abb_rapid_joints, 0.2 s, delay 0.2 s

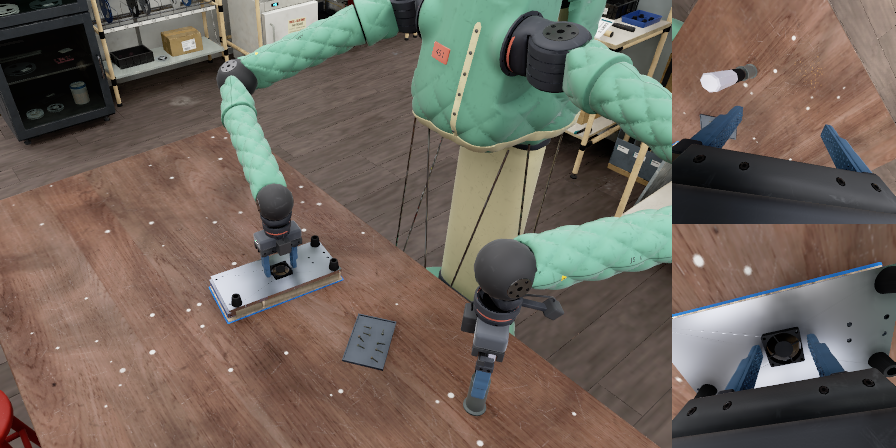R joints 68 30 -92 101 -112 81 -8, 705 -15 52, 0 0 -100, -99 16 0, 63. L joints 77 78 -79 101 87 -88 -32, 699 610 291, 0 0 -100, 81 58 0, 110. Torso joints 755. Base. Camera 1260 940 1061, -48 -62 -62, -79 61 0
T_ROB_R: MoveAbsJ [67.6,29.7,-92.0,100.8,-112.2,80.7,-7.8], vmax, fine, tool0;
T_ROB_R: g_MoveTo 62.7;
T_ROB_L: MoveAbsJ [77.1,78.3,-79.0,101.2,86.7,-88.4,-31.8], vmax, fine, tool0;
T_ROB_L: g_MoveTo 109.6;
Set_torso [755.2];
Set_base [0.0,0.0,0.0];

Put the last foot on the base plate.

T_ROB_R: MoveAbsJ [69.4,31.8,-90.9,104.1,-110.5,82.7,-7.2], vmax, fine, tool0;
T_ROB_L: MoveAbsJ [77.1,78.3,-79.0,101.3,86.7,-88.4,-31.8], vmax, fine, tool0;
T_ROB_L: g_MoveTo 110.0;
